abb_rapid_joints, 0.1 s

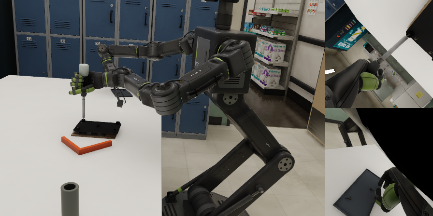R joints 56 56 -47 50 98 -112 -109, 415 -466 39, -17 -5 -98, -26 96 0, 0, tips 18 36 106, 19 58 108, 6 43 74, -10 40 66, -21 39 59. L joints 64 21 -81 96 -14 -66 -12, 640 50 172, 86 50 -5, -49 86 18, 0, tips 35 -63 103, 20 -37 69, 6 -36 70, -9 -30 66, -21 -28 65. Torso joints 345. Base. Camera 553 1269 507, -22 -92 -31, -98 21 7
T_ROB_R: MoveAbsJ [55.9,55.7,-47.2,50.3,97.6,-112.0,-108.5], vmax, fine, tool0;
T_ROB_R: g_MoveTo 0.2;
T_ROB_R: Set_thumb [17.7,35.6,105.9];
T_ROB_R: Set_index [18.7,58.3,107.8];
T_ROB_R: Set_middle [5.8,43.3,73.9];
T_ROB_R: Set_ring [-10.1,40.4,66.0];
T_ROB_R: Set_little [-20.9,38.7,59.3];
T_ROB_L: MoveAbsJ [64.3,21.1,-80.7,95.8,-13.8,-66.1,-12.2], vmax, fine, tool0;
T_ROB_L: g_MoveTo 0.0;
T_ROB_L: Set_thumb [35.5,-62.9,103.0];
T_ROB_L: Set_index [19.7,-36.6,69.0];
T_ROB_L: Set_middle [5.8,-36.0,69.8];
T_ROB_L: Set_ring [-8.9,-30.4,66.4];
T_ROB_L: Set_little [-21.2,-28.5,64.6];
Set_torso [345.0];
Set_base [0.0,0.0,0.0];

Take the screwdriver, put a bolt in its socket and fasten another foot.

T_ROB_R: MoveAbsJ [55.9,55.5,-47.3,50.2,97.6,-112.0,-108.6], vmax, fine, tool0;
T_ROB_R: g_MoveTo 0.0;
T_ROB_R: Set_thumb [17.7,35.9,106.0];
T_ROB_R: Set_index [18.6,58.5,107.8];
T_ROB_R: Set_middle [6.2,43.2,73.5];
T_ROB_R: Set_ring [-10.2,40.4,65.5];
T_ROB_R: Set_little [-21.5,39.0,59.2];
T_ROB_L: MoveAbsJ [64.4,21.2,-80.5,95.6,-13.5,-65.7,-12.2], vmax, fine, tool0;
T_ROB_L: Set_thumb [34.5,-64.5,102.2];
T_ROB_L: Set_index [20.5,-44.7,58.1];
T_ROB_L: Set_middle [6.4,-44.0,52.8];
T_ROB_L: Set_ring [-10.8,-42.4,49.8];
T_ROB_L: Set_little [-22.8,-40.8,46.0];
Set_base [-0.1,0.1,0.0];
